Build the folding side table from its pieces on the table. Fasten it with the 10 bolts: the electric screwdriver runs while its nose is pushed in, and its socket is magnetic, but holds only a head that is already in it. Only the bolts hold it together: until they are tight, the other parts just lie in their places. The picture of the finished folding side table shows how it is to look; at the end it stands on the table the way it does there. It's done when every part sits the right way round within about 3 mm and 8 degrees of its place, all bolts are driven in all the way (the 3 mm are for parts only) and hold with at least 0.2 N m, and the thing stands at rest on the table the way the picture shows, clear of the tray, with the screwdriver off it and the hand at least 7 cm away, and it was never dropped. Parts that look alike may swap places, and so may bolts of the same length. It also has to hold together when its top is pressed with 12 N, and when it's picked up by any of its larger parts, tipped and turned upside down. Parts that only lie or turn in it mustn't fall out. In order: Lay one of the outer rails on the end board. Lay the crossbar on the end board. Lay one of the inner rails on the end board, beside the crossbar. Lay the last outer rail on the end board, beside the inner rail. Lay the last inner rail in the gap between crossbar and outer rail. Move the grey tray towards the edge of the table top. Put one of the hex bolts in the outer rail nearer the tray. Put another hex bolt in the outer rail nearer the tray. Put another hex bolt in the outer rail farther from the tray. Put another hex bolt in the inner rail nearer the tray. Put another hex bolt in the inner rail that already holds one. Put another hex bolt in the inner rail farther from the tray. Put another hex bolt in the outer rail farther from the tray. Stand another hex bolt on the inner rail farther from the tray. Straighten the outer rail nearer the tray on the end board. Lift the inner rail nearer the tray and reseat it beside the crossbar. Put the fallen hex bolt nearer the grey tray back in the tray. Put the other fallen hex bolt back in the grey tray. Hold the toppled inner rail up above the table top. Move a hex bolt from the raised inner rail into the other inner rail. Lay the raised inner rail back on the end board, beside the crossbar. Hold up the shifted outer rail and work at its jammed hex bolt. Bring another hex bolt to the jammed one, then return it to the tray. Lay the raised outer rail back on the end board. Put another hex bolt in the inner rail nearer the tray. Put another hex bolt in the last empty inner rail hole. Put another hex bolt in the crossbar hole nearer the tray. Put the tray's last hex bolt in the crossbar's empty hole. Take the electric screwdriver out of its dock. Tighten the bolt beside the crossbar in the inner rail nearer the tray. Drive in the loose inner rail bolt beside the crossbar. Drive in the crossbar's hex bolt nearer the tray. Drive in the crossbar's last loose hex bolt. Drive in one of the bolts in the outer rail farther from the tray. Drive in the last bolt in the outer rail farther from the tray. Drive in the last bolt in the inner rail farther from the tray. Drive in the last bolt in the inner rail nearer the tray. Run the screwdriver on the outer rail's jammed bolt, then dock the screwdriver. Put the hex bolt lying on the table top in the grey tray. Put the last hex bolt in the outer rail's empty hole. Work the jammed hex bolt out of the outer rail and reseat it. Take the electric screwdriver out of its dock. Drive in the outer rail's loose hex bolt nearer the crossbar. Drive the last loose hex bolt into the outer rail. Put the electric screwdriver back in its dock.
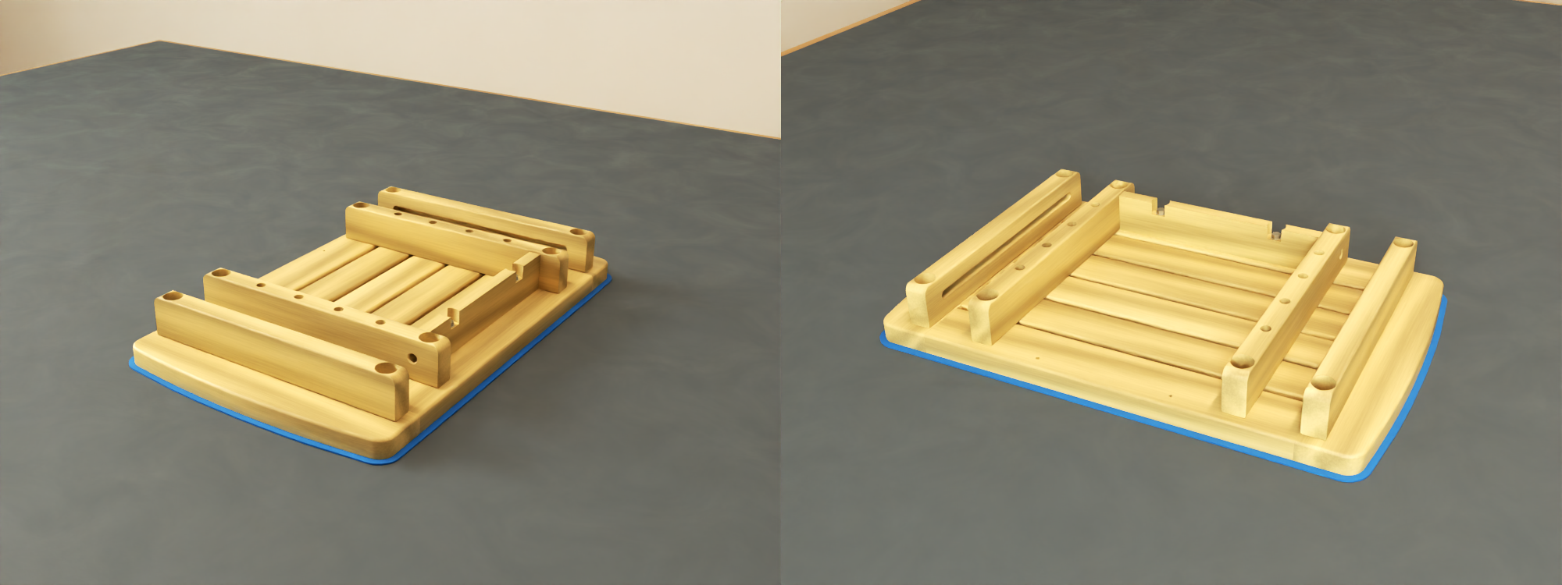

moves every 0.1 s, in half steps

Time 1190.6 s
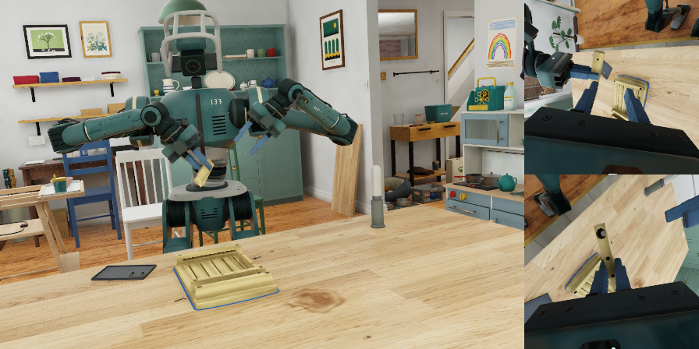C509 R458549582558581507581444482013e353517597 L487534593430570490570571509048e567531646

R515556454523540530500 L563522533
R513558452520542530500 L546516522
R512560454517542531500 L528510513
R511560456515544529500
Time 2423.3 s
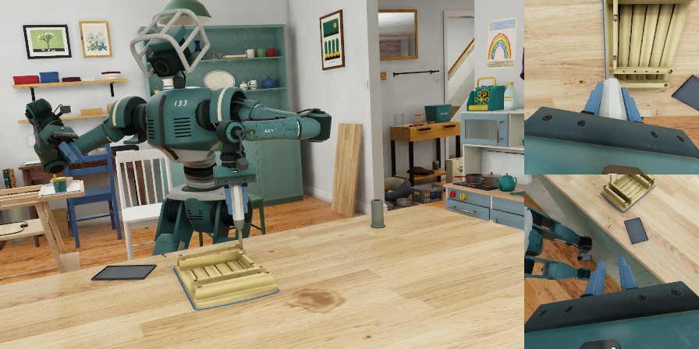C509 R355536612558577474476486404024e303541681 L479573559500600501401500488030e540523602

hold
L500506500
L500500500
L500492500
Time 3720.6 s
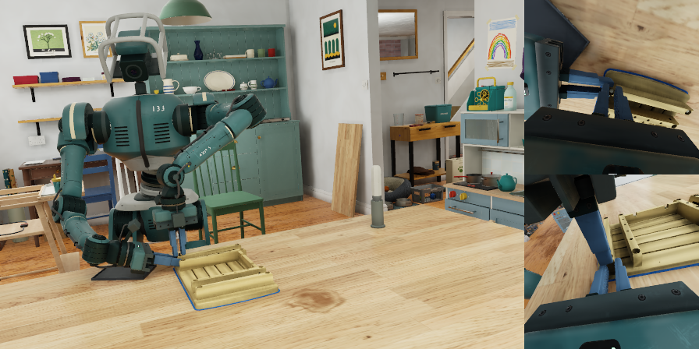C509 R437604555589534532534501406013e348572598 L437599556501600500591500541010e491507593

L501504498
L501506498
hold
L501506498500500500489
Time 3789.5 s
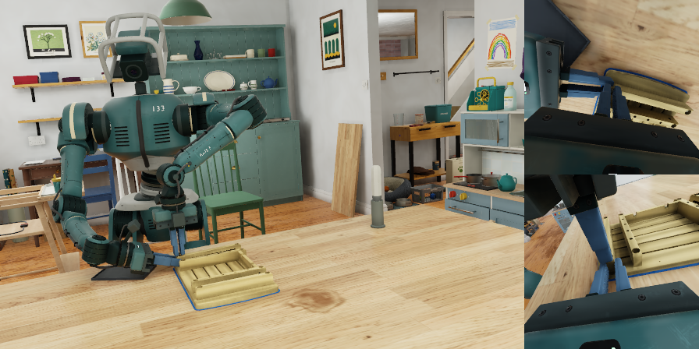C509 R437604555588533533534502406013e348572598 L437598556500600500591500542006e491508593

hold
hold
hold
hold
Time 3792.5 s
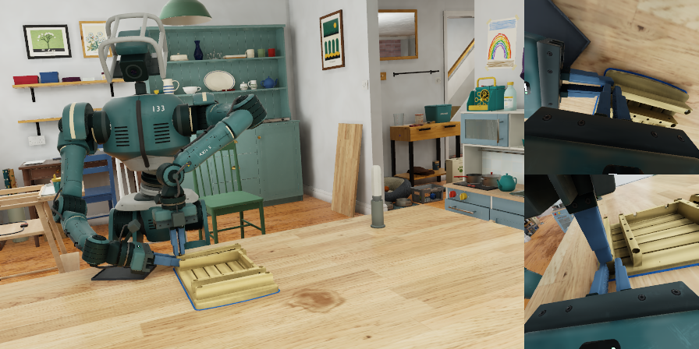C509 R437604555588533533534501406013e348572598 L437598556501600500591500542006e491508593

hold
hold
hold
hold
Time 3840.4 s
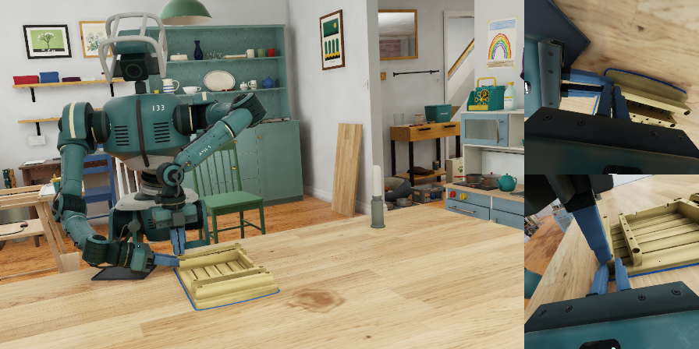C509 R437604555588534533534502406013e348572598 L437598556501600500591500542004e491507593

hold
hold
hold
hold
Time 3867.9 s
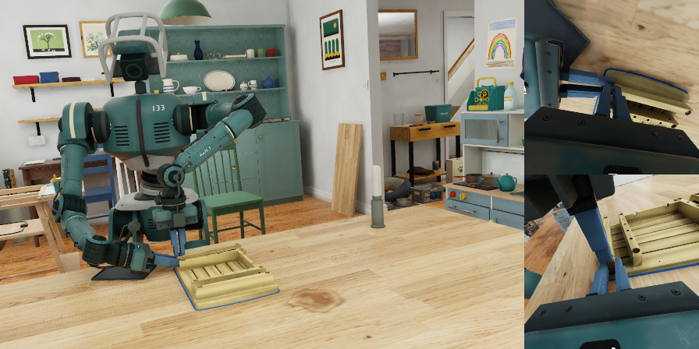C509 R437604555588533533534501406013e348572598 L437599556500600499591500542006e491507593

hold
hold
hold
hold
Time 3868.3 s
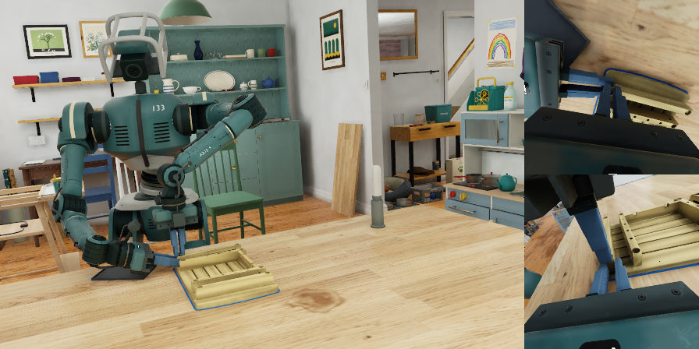C509 R437604555588533533534501406013e348572598 L437599556500600499591500542006e491507593

hold
hold
hold
hold
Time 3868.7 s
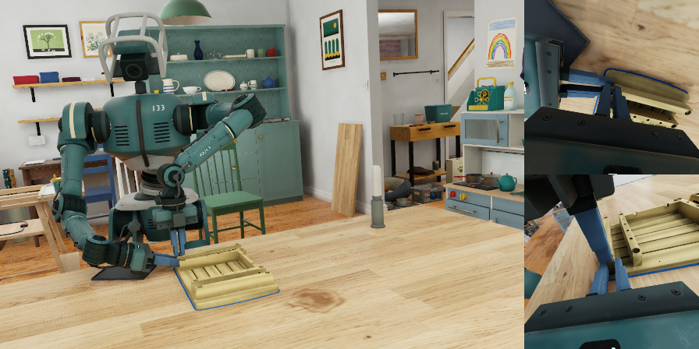C509 R437604555588533533534501406013e348572598 L437599556500600499591500542006e491507593

hold
hold
hold
hold
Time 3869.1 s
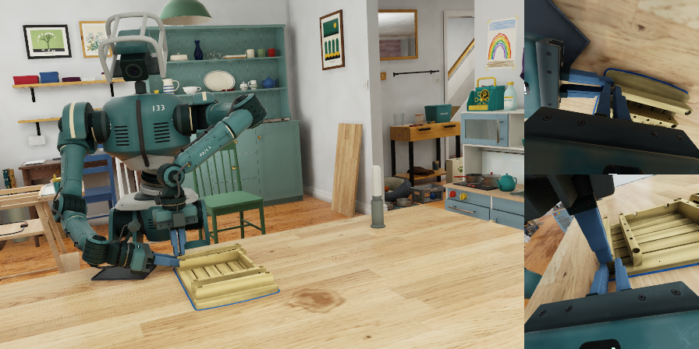C509 R437604555588533533534501406013e348572598 L437599556500600499591500542006e491507593

hold
hold
hold
hold
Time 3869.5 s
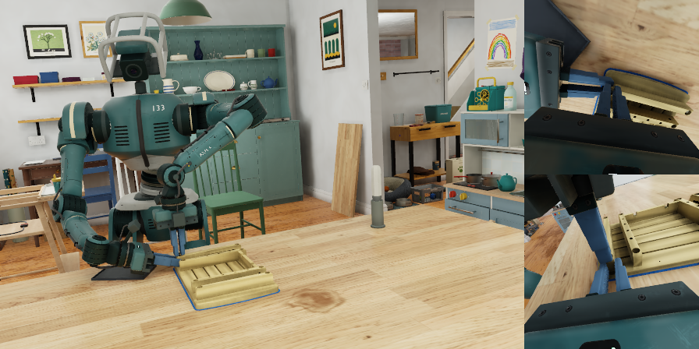C509 R437604555588533533534501406013e348572598 L437599556500600499591500542006e491507593

hold
hold
hold
hold
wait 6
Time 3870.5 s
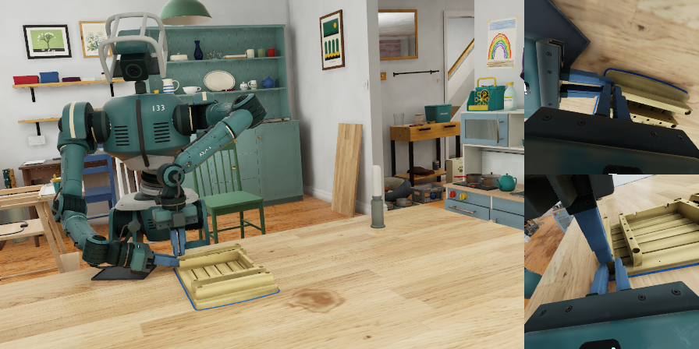C509 R437604555588533533534501406013e348572598 L437598556500600499591500542006e491507593

hold
hold
hold
hold
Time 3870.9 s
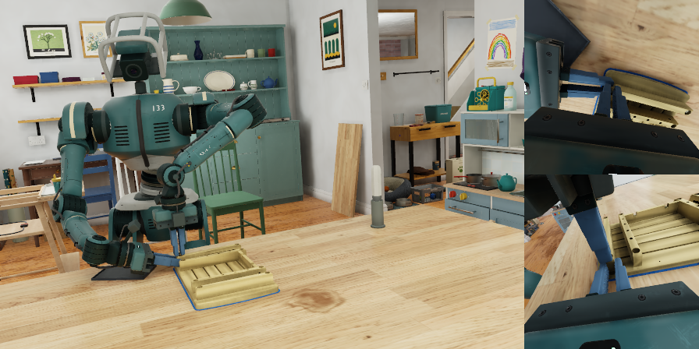C509 R437604555588533533534501406013e348572598 L437598556500600499591500542006e491507593

hold
hold
hold
hold
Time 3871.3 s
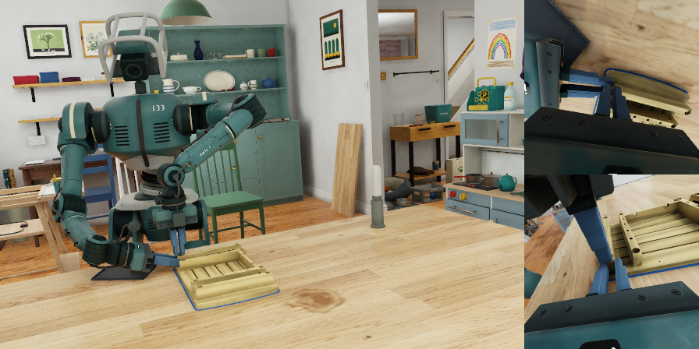C509 R437604555588533533534501406013e348572598 L437598556500600499591500542006e491507593

hold
hold
hold
hold
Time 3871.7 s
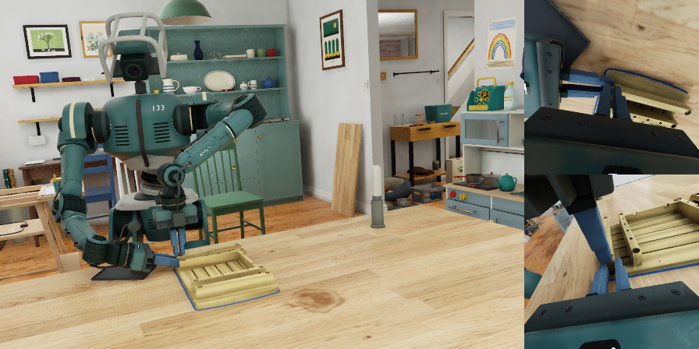C509 R437604555588534533534501406013e348572598 L437598556500600499591500542006e491507593

hold
hold
hold
hold
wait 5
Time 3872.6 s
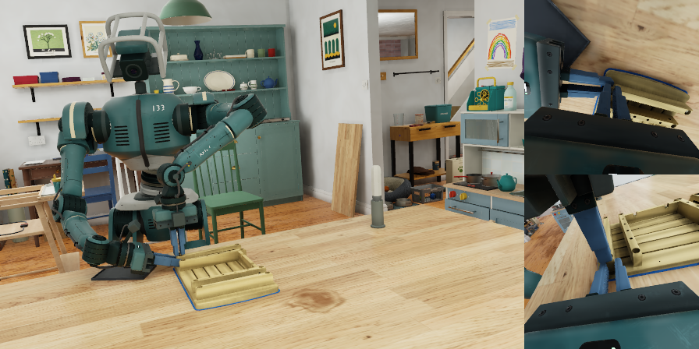C509 R437604555588534533534501406013e348572598 L437598556500600499591500542006e491507593

hold
hold
hold
hold
hold
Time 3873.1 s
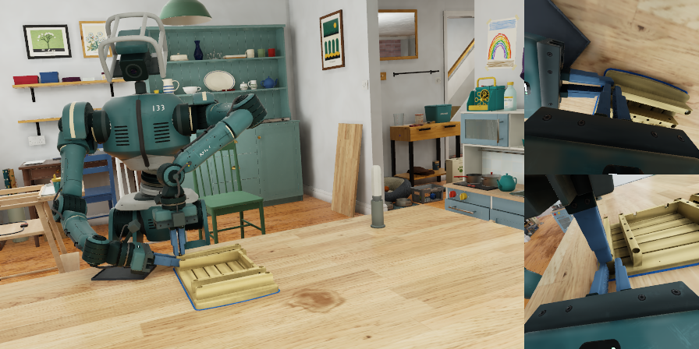C509 R437604555588534533534501406013e348572598 L437598556500600499591500542006e491507593

hold
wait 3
L500496497
hold
hold
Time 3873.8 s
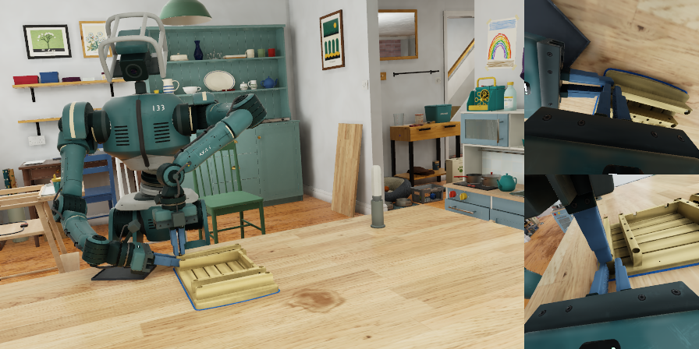C509 R437604555588533533534501406013e348572598 L437598556501600499591500542006e491507593

hold
hold
hold
hold
hold
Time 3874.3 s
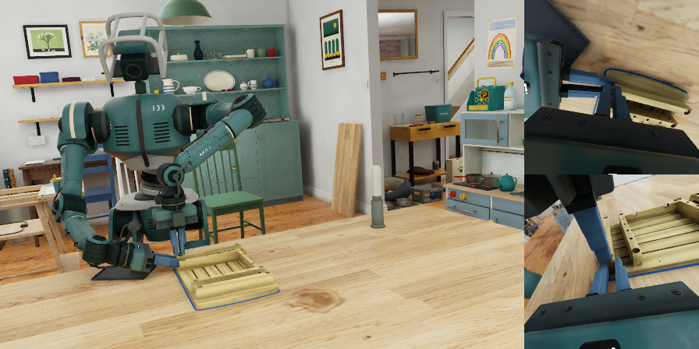C509 R437604555588533533534501406013e348572598 L437598556501600500591500542006e491507593

hold
hold
hold
hold
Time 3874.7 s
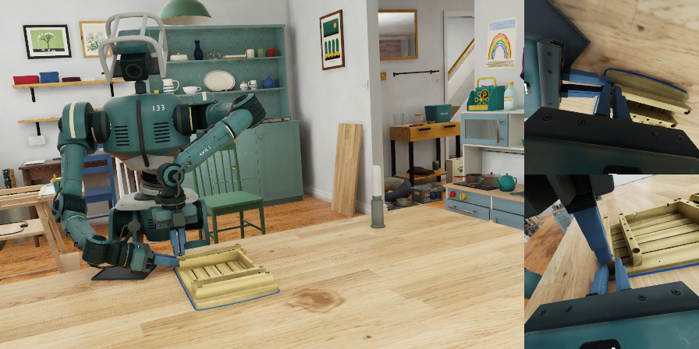C509 R437604555588533533534501406013e348572598 L437598556501600500591500542006e491507593

hold
hold
hold
hold
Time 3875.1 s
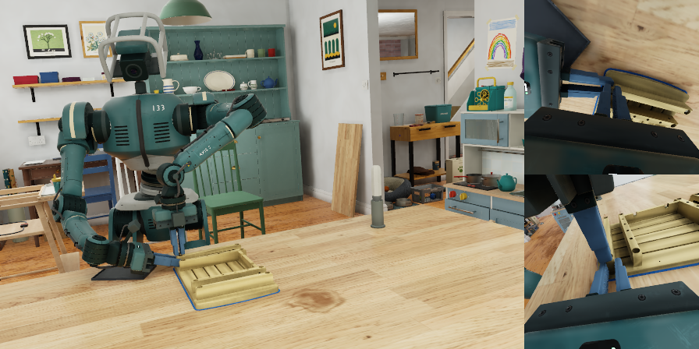C509 R437604555588533533534501406013e348572598 L437598556501600500591500542006e491507593

hold
hold
hold
hold
hold
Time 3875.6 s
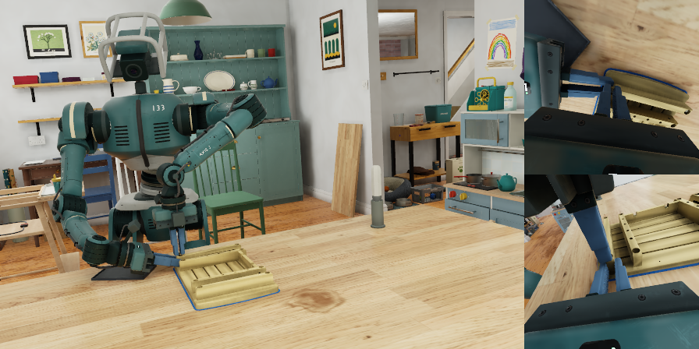C509 R437604555588533533534501406013e348572598 L437598556500600500591500542006e491507593

hold
hold
hold
hold
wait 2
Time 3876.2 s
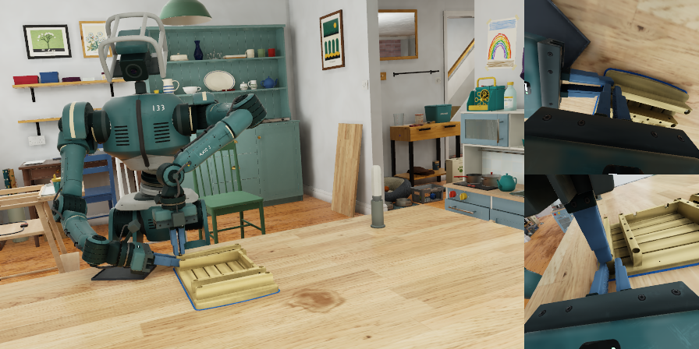C509 R437604555588533533534501406013e348572598 L437598556500600500591500542006e491507593

hold
L500496497
hold
hold
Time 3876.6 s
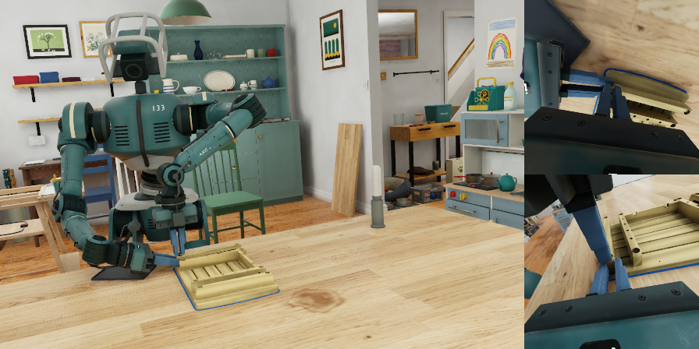C509 R437604555588533533534502406013e348572598 L437598556501600499591500542006e491507593

hold
hold
hold
hold
hold
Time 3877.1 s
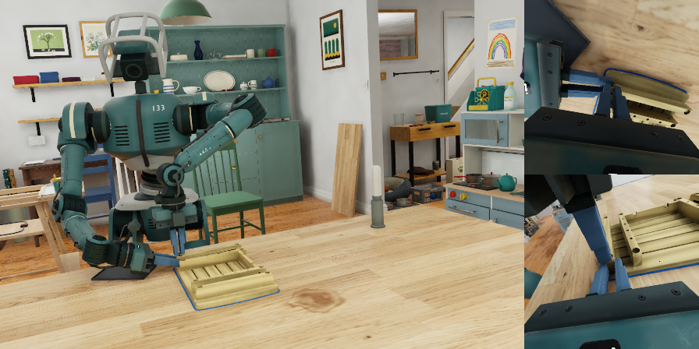C509 R437604555588533533534502406013e348572598 L437598556501600499591500542006e491507593

hold
hold
hold
hold
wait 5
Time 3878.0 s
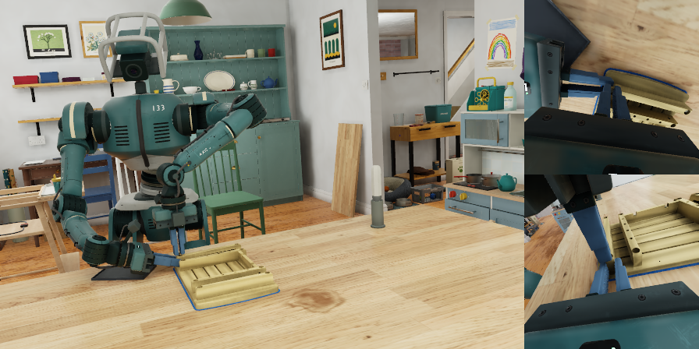C509 R437604555588533533534502406013e348572598 L437598556501600499591500542006e491507593

hold
hold
hold
hold
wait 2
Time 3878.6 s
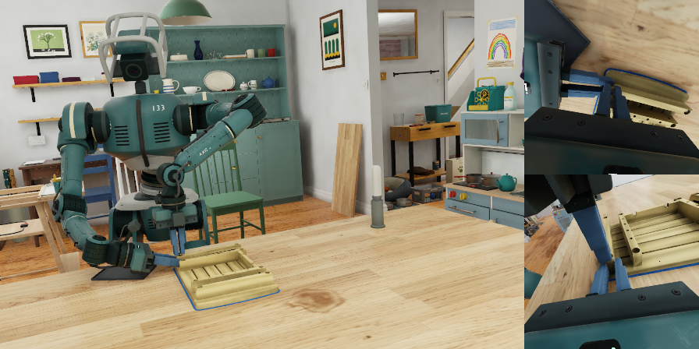C509 R437604555588533533534502406013e348572598 L437598556501600499591500542006e491507593

hold
hold
hold
hold
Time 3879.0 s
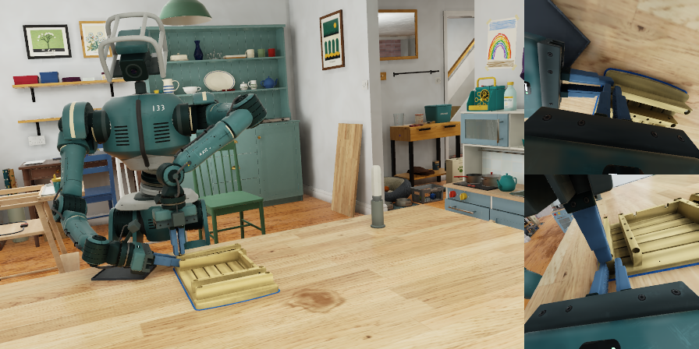C509 R437604555588533533534502406013e348572598 L437598556501600499591500542006e491507593

hold
hold
hold
L498494499
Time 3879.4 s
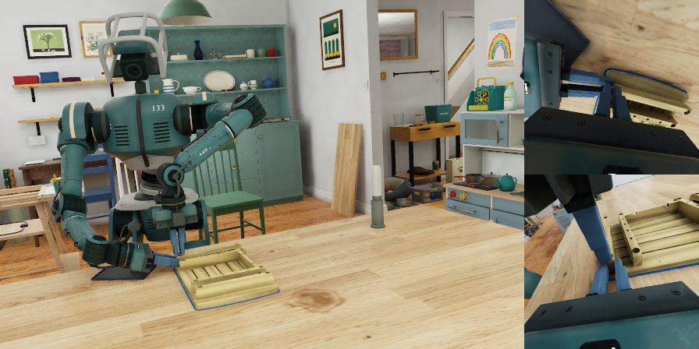C509 R437604555588533533534502406013e348572598 L437598556501600499591500542006e491507593

L500494500
hold
hold
hold
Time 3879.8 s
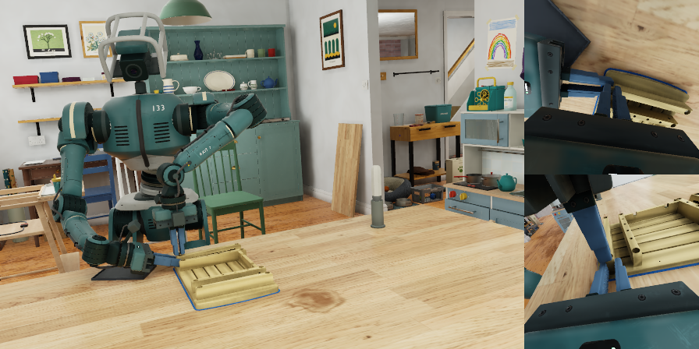C509 R437604555588533533534502406013e348572598 L437598556500600499591500542006e491507593

hold
hold
hold
hold
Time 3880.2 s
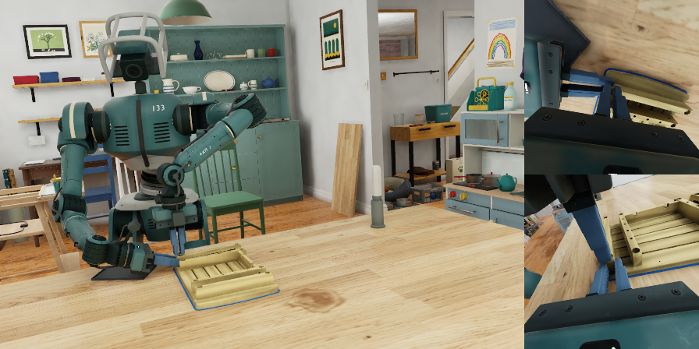C509 R437604555588533533534502406013e348572598 L437598556500600499591500542006e491507593

hold
hold
hold
hold
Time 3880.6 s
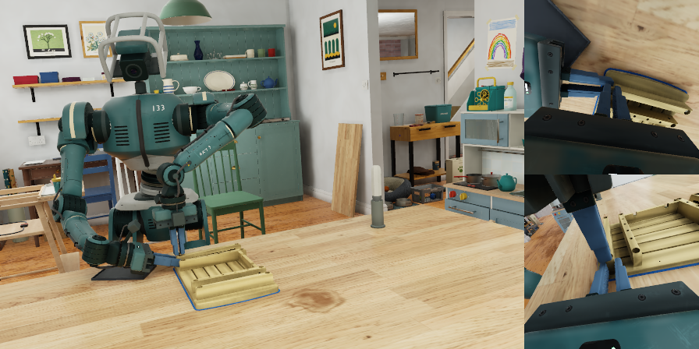C509 R437604555588533533534502406013e348572598 L437598556500600499591500542006e491507593

hold
hold
hold
hold
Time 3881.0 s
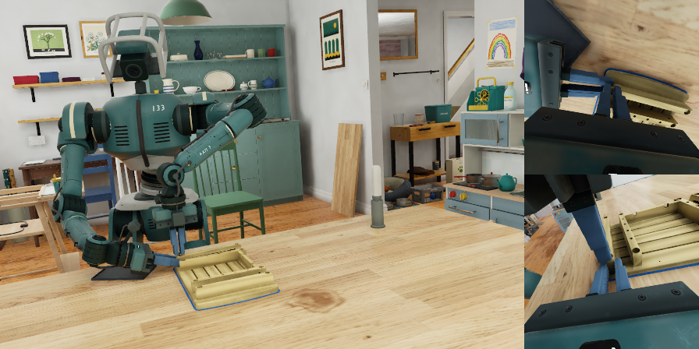C509 R437604555588533533534502406013e348572598 L437598556500600499591500542006e491507593

hold
hold
hold
hold
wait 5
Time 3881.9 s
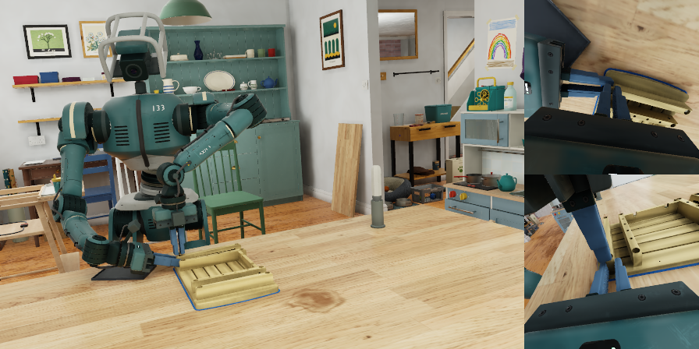C509 R437604555588533533534501406013e348572598 L437598556500600499591500542006e491507593

hold
hold
hold
hold
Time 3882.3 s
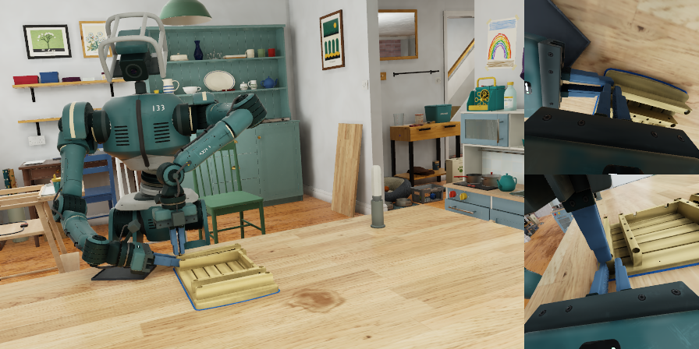C509 R437604555588533533534501406013e348572598 L437598556500600499591500542006e491507593

hold
hold
hold
hold
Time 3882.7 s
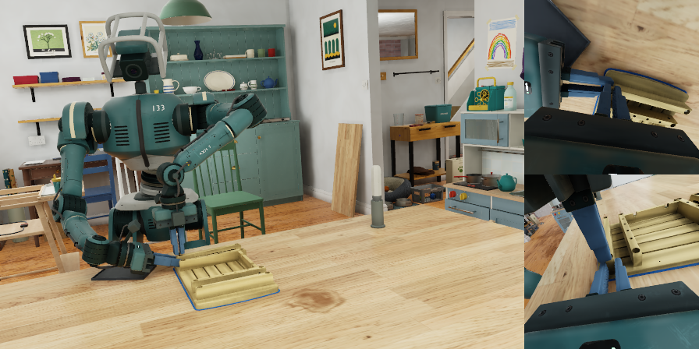C509 R437604555588534533534501406013e348572598 L437598556500600499591500542005e491507593

hold
hold
hold
hold
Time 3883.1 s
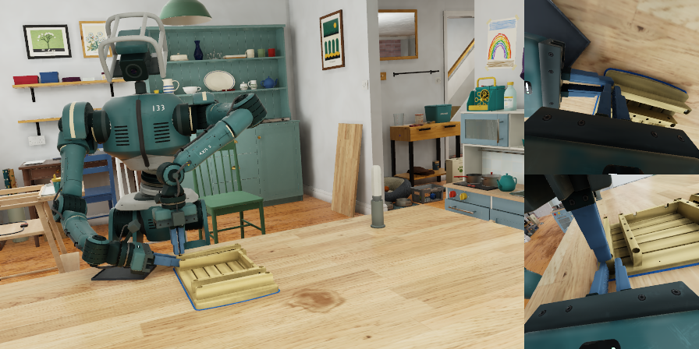C509 R437604555588533533534501406013e348572598 L437598556500600499591500542004e491507593

hold
hold
L501496498
hold
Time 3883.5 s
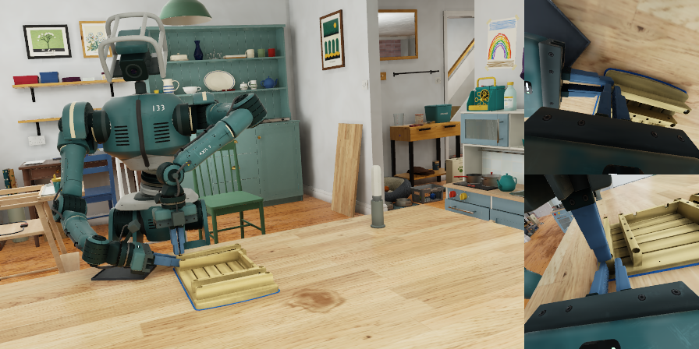C509 R437604555588533533534501406013e348572598 L437598556500600499591500542004e491507593

hold
hold
hold
hold
hold
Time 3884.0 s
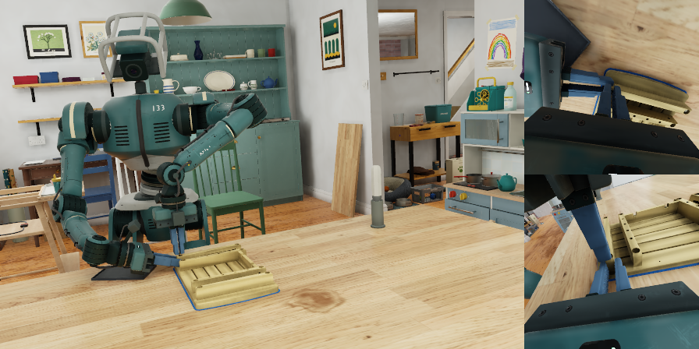C509 R437604555588534533534501406013e348572598 L437598556500600499591500542004e491507593

hold
hold
hold
hold
